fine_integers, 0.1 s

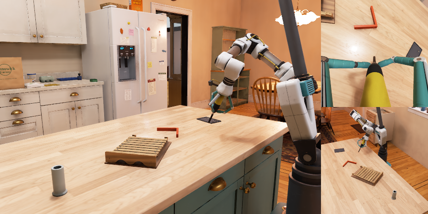R 475 89 129, 45 -10 -89, -7 -99 7, 20, tips 0 -17 166, 16 7 166, -13 7 166. Base. Camera -206 1282 446, 66 -73 -20, -74 -67 -1
47466,8937,12857,29678,-830,7087,1995,0,-1709,16591,1552,748,16602,-1290,725,16587,0,0,0

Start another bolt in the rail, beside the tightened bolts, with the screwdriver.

47470,8296,13026,29767,-870,7065,517,0,493,15088,-1166,-1032,14247,581,-459,15136,-1,-284,-2
